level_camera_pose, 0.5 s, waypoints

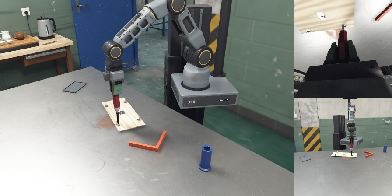R -151 519 1065, 0 100 0, 45 0 -89, 28. Base. Camera 1477, -1 47 88, 100 2 0
R462630516500600500545500411028 B500500500

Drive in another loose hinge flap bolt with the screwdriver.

R462632516501600500544499410000
